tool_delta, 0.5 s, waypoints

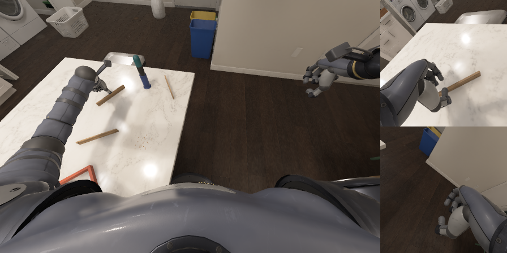R 392 321 315, 0 100 0, 19 0 98, 17, tips 17 25 107, 17 69 108, 7 44 74, -10 40 66, -22 39 59. L -471 548 518, 9 99 11, 78 0 -63, 9, tips 17 -30 106, 18 -65 108, 6 -43 74, -10 -40 66, -21 -39 60. Base. Camera 596, 0 89 47, 100 0 0

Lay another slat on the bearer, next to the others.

R500500500t500499500i500500500m500500499r500500500l500500500 L493500540500500500501t500500500i500500500m500500500r500500499l500500500 B500500500
